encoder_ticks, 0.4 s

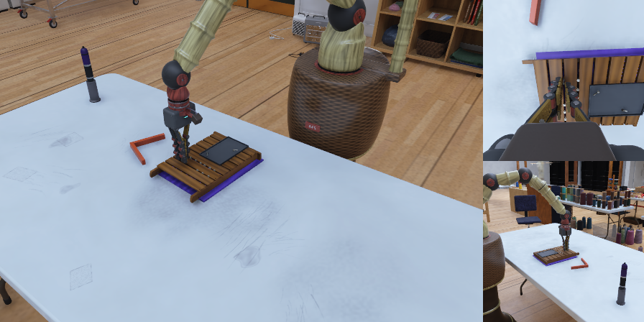R joints 21 36 34 71 0 39 73, 642 -239 70, 0 0 -100, -100 8 0, 6. Torso joints 255. Base. Camera 1427 565 828, -66 -48 -58, -59 81 0
2292,2462,2429,2852,2048,2494,2882,6,255,0,0,2048

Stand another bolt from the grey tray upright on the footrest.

2292,2473,2432,2847,2048,2485,2882,4,255,0,0,2048
